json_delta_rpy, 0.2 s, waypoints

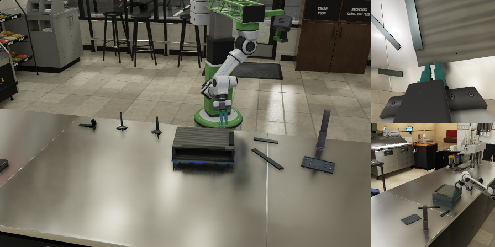R 765 -319 106, 43 -3 -90, -38 -91 -15, 12. Base. Camera 2322 -1020 965, -85 26 -45, 30 95 -1

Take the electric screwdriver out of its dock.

{"arm": {"position": {"x": 9.9, "y": 18.4, "z": 21.7}, "rotation": {"roll": 0.1, "pitch": 1.0, "yaw": 3.0}}}
